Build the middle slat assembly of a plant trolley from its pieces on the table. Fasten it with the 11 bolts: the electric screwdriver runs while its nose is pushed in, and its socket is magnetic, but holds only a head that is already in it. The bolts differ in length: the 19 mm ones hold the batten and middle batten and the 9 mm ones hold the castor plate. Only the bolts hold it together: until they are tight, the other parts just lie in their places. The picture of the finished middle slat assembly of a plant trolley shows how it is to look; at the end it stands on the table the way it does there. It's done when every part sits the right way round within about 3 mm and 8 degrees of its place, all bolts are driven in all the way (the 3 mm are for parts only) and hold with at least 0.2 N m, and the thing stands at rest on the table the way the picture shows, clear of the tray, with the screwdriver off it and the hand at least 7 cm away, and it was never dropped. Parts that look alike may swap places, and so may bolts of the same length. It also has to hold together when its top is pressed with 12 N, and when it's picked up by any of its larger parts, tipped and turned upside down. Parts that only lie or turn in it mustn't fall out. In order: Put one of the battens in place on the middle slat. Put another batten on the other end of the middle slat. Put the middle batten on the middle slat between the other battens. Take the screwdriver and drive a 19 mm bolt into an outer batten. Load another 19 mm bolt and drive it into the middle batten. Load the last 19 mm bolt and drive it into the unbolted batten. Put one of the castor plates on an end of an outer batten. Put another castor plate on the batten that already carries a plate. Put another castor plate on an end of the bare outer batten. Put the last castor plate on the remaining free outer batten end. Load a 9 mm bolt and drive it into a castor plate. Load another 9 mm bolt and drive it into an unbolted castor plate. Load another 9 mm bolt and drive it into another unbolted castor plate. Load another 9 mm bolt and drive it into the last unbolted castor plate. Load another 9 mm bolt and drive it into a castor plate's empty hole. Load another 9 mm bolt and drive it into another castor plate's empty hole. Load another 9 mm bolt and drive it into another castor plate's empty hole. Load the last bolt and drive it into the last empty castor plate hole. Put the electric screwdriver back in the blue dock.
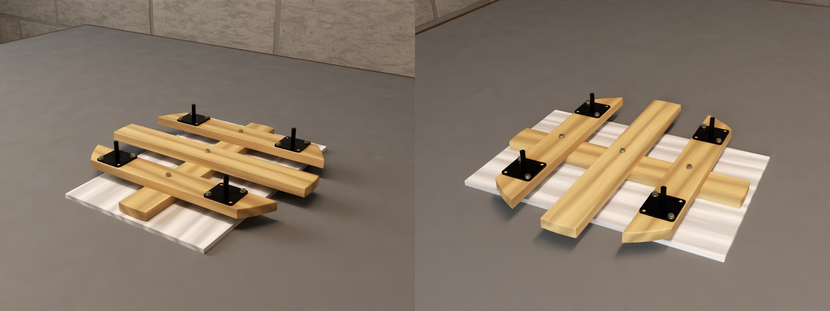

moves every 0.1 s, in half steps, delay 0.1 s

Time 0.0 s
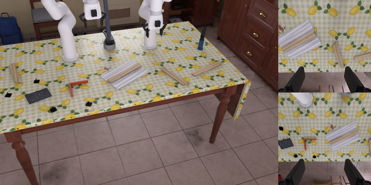C541 R434705647500600500595500530089e347664704 L532729665500600501595500531089e561667768

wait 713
R498500499500502500469 L499500502500498500469
R489498501500506500500 L502500507500492500500
R475494500500514500500 L504498514500482500500
R456488499500524500500 L506496521500472500500
R440484496500532500500 L508494528500464500500
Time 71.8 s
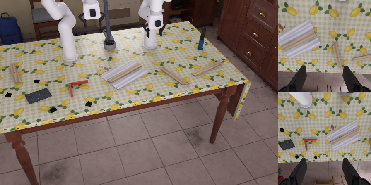C541 R432705647500600500597500526077e346665705 L532729666500600501593499537079e561668769

R434484496500536500500 L509496530500460500500
R434486498500538500500 L509498530500460500500
R433486500500538500500 L508500528500462500500
R429486499500540500500 L508500528500462500500
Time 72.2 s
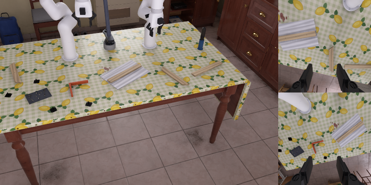C541 R419702646500600500600500501058e340668710 L534728672500600500580500560058e561669776

R428490503502540501500 L507500525500460500500
R430494503501538503500 L505500525502462501500
R428494503499538502500 L507500523502462501500
R427494500499538502500 L508500521500460500500
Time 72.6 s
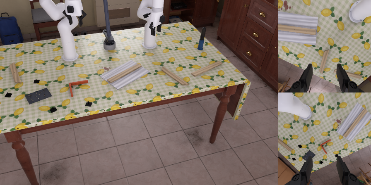C541 R402700647500600500595500470058e334673719 L535728678500600501557500582058e559671783

R429494499500538500500 L508502521500460500500
R429496499500540500500 L508502521500460500500
R434502496500540500500 L509506519500462500500
R436508497502538501500 L510504516500462500500
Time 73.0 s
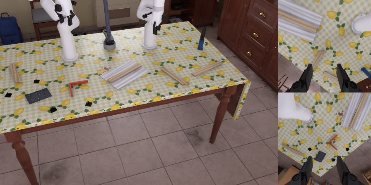C541 R389699647500600500585500447058e332675725 L537728682500600500534500594058e557672787

R432512498502538501500 L510506516500460500500e492506518
R434512498499538502500 L510506516500462500500
R432514498499540502500 L512506514500462500500
R433516500500540500500 L513508512500460500500
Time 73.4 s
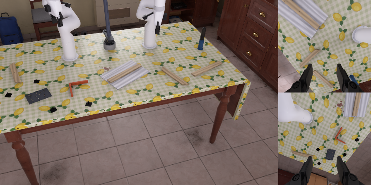C541 R374701646500600500565500424058e332679734 L539730686500600500504500600058e554674792

R431518499500538500500 L512510510502460501500
R433522500500538500500 L510510507500462500500
R435526501499538502500 L511512505500462500500
R432528502499540502500 L514514502500460500500
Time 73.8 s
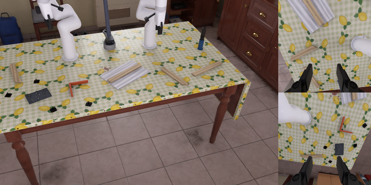C541 R361705646500600501544500410058e334681738 L541731688500600500479500598058e551674794

R437530501500538500500e507512525 L515514500500460500500
R434536498500538500500 L515516500500460500500
R434540498500538500500 L513516498500462500500
R435546501499538502500 L514520494500462500500
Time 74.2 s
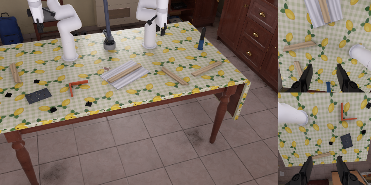C541 R347711646500600500518500402058e336683744 L544734688500600500452500588058e547673795

R432550502499538502500 L516522490500462500500
R436556503499538502500 L516524488500462500500
R433562506498538499500 L517524486500460500500
R431570508498538499500 L518526483500460500500
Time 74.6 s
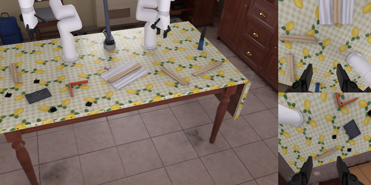C541 R332723647500600501487501401058e340685749 L548739686500600500428500569058e541670792

R432578504500538500500 L519528479498462499500
R435584501499538502500e509498505 L520530477498462499500
R435586501499540502500 L519530472500462500500
R432586502497540501500 L520530471500462500500
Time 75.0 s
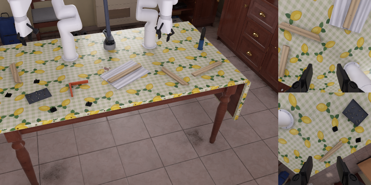C541 R318739648501600501460501408058e342684750 L552745682500600500411500546058e538666785

R430586501499538502500 L520534469498462499500
R424588501499540502500 L522540463498460499500
R427588498499538502500e487482467 L519542458500462500500
R427590498497538501500 L523544453501462498500
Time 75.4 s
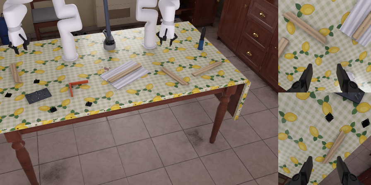C541 R306754648501600501439501421058e343681747 L555752676500600500403500523058e537663777

R430584497497538501500 L525542453499460497500
R432580496497538503500 L524544455498460499500
R439582495499534504500e464498455 L523542455498462499500
R453584498499526502500 L523544455498462499500
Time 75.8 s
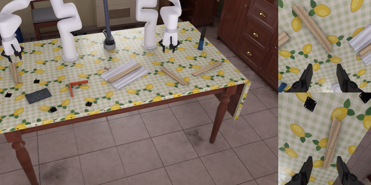C541 R291772648501600501420501441058e338677737 L560761666500600501400500495058e535660761

R469576499499516502500 L523542455498460499500
R484564499497510501500 L523542459498460499500
R494544498 L522544457498462499500
R501528498 L523548455498462499500
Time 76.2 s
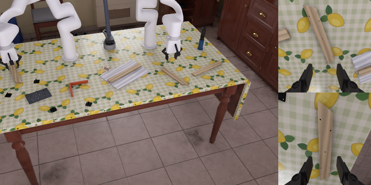C541 R284788648501600501412502453058e329680731 L565770657500600501405500467058e535660746

R501512496 L522554457498462499500
R503508499 L521558460498466499500
R498502499499500502500 L515564473498474499500
L507560483498484499500
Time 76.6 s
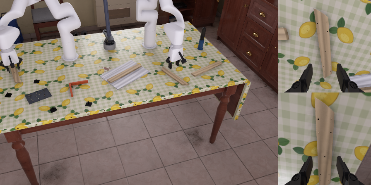C541 R284792648501600500412501453058e328681730 L569780648500600501418501443058e535664731

L504546495
L501532496
L501518498
L498508499500500500500
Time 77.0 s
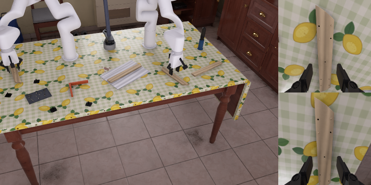C541 R284792648500600500412500453058e328681730 L571791646500600500422500438058e535667722

L500502500
hold
hold
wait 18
R500506500 L500506500
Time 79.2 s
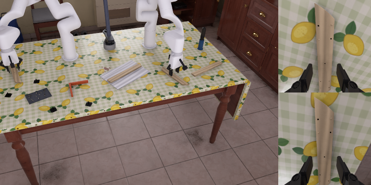C541 R284792648500600500412500453058e328681730 L570792646500600500422500438058e535668722

R499516502 L499516497
R499524502 L498524499
R499524502 L499526497
R500520500 L501520498498498499500
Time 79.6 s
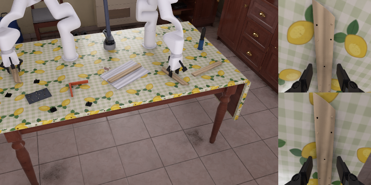C541 R284796648500600500412501453058e326682730 L570795646500600500422501438058e535669720

R499514502 L500514500
R500508500500500500470 L502506501498500499470
L501504503500500500500
R499500502
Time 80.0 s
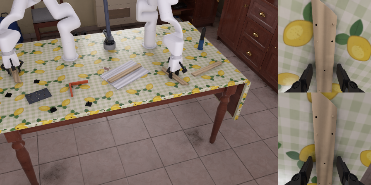C541 R284798648500600500412500453058e325683729 L570798646501600500422500437054e535670718

hold
hold
hold
hold
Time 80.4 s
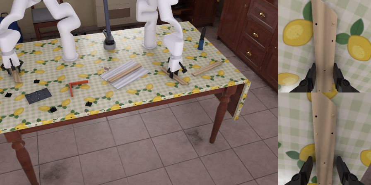C541 R284798648500600500412500453056e325683729 L570798646501600500422500437040e535670718

hold
hold
hold
hold
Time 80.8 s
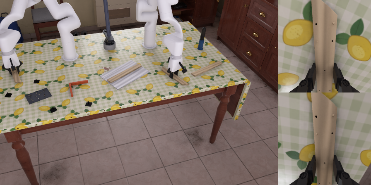C541 R284798648500600500412500453039e325683729 L570798646501600500422500437039e535670718

hold
hold
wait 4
Le510500503
hold
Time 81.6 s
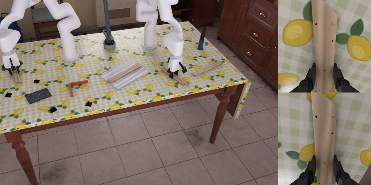C541 R284798648500600500412500453039e325683729 L570798646501600500422500437039e535670718

hold
hold
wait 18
L501490498
L500476500
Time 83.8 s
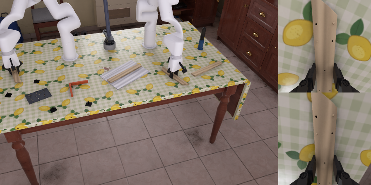C541 R284798648500600500412500453039e325683729 L570798646501600500422500437039e536669718

L490450497
L477428499
L449428495
L424446495502498501500
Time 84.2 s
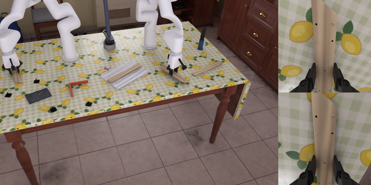C541 R284798648500600500412500453039e325683729 L567786646501600499422500437039e535665727

L399474494
L395486488500498500500
L392496489500496500500
L383498491
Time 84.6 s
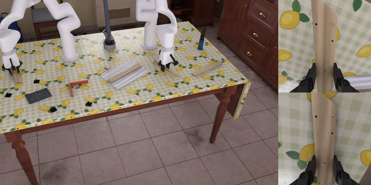C541 R284798648500600500412500453039e325683729 L551781644501600500423500436039e532663731

L385498493500498500500
L390498495
L385496493
L387494494500498500500
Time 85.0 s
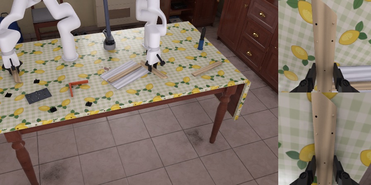C541 R284798648500600500412500453039e325683729 L524781642501600499424500435039e527663732

L389496495
L385496493500498500500
L389498493500498500500
L392496491500496500500
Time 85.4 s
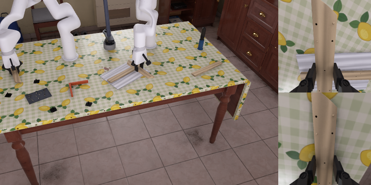C541 R284798648500600500412500453039e325683729 L504780641501600500425501434039e523664730

L388492488
L388492488500498500500
L397504487
L405520487499498502500
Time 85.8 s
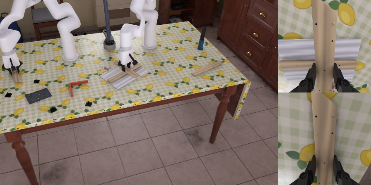C541 R284798648500600500412500453039e325683729 L479779639501600500427501432039e516668723

L433542492
L462554494
L489548496
L496534499
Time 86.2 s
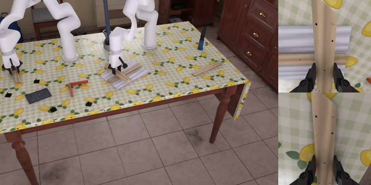C541 R284798648500600500412500453039e325683729 L467786637501600500427501431039e511672718

L499518497
L502514501
hold
hold
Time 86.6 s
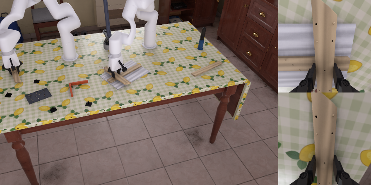C541 R284798648500600500412500453039e325683729 L467792637501600500427500431039e510674716

hold
hold
hold
L500500500
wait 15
L499502502
hold
L499506502
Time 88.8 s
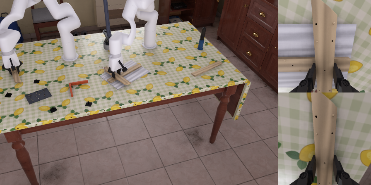C541 R284798648500600500412500453039e325683729 L467792637501600499427500431039e510674716

L500506500
L501508503
L501506503
hold
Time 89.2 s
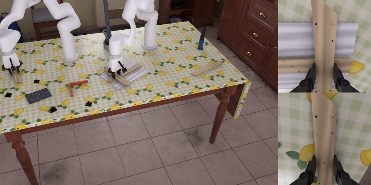C541 R284798648500600500412500453039e325683729 L467793638501600499427500431039e509675715

hold
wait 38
L501504503501500498516
hold
hold
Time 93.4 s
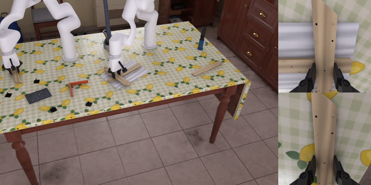C541 R284798648500600500412500453039e325683729 L467794638501600500427501431043e509675715

hold
R500498500 L499498497
R500486500 L501486498
R500470500 L503472499
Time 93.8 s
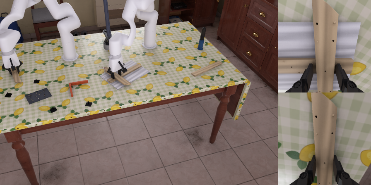C541 R284798648500600500412501453039e325683729 L467794638501600500427501431056e509675715

R504444499500498500500 L510448501499502502500
R512422502500494500500 L524432505500506500506
R531408501500486500500 L556438509500514500500
R551408505503478499500 L584460518500524500500
